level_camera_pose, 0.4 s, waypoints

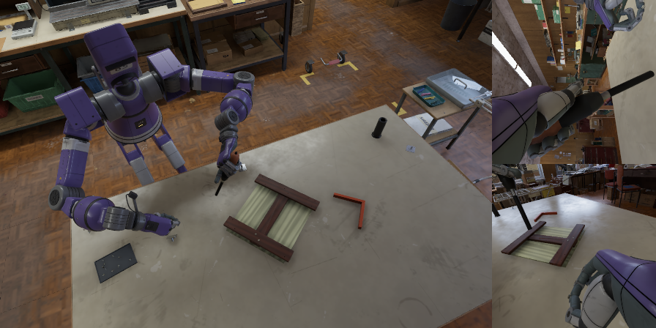R -333 980 505, 16 79 59, 89 14 -44, 0, tips 18 40 106, 20 52 108, 6 45 64, -10 42 58. L -64 815 567, 58 53 -62, 57 28 77, 0, tips 65 -96 78, 21 -30 74, 5 -26 66, -11 -25 62. Base. Camera 1119, -4 79 61, 100 5 0
R417745376516579559589514456000t500500500i500500500m500500500r500500500 L484704392558553438557528577000t500500500i500500500m500500500r500500500 B500500500

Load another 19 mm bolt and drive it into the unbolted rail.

R431743383531561573582523447000t500503499i500498498m500500501 L484705391549556434555538574000t499500501i500500496m500497495r500497495
